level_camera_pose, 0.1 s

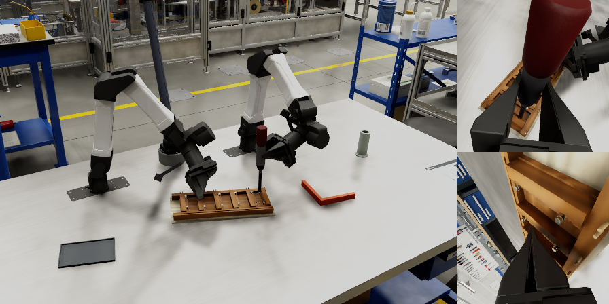R -72 828 1232, 47 58 -66, -20 80 56, 0. L 120 696 1288, -75 39 -53, -57 1 82, 29. Camera 873, 1 48 88, 100 -2 0
R482707558547558434480580556000 L530674572425539447443501582029

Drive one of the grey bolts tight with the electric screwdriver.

L530674572425539447443501582019
